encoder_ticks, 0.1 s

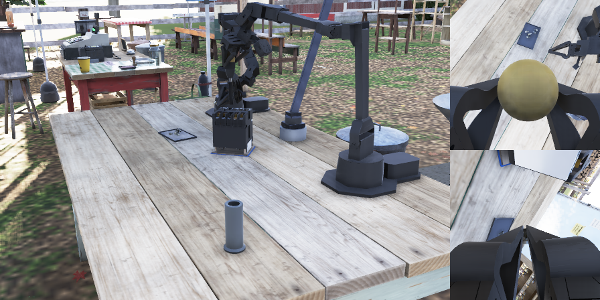R joints 86 1 127 -71 59 0, 247 -131 135, 83 18 -53, 36 56 75, 4. L joints 63 4 75 1 70 1, 275 39 306, 22 -46 -86, -89 -45 1, 35. Camera 897 1484 525, -36 -88 -31, -92 39 -2
3032,2060,3489,1240,2722,2048,4,2768,2097,2896,2054,2847,2054,35

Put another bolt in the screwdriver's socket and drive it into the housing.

3080,2060,3512,1161,2723,1924,0,2814,2124,2843,2051,2868,2051,25
